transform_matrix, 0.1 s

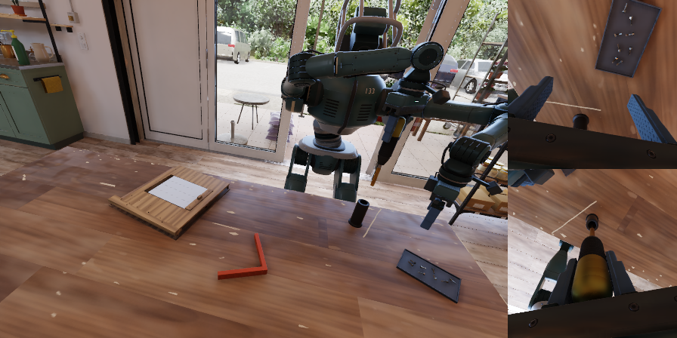R 412 83 340, 0 0 -100, 65 -76 0, 36. L 491 234 149, 1 0 -100, 86 -51 1, 99. Base. Camera 1102 -194 563, -85 -14 -51, -21 97 8
right matrix: 0.762 0.648 0.002 0.412 0.648 -0.762 0.000 0.083 0.002 0.002 -1.000 0.340; gripper: 0.036
left matrix: 0.506 0.862 0.006 0.491 0.862 -0.506 0.000 0.234 0.003 0.005 -1.000 0.149; gripper: 0.099
base: 0.000 0.000 0.000

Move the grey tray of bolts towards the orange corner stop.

right matrix: 0.762 0.648 0.002 0.411 0.648 -0.762 0.000 0.083 0.002 0.002 -1.000 0.341; gripper: 0.000
left matrix: 0.510 0.860 0.007 0.528 0.860 -0.510 0.000 0.247 0.003 0.006 -1.000 0.116; gripper: 0.106
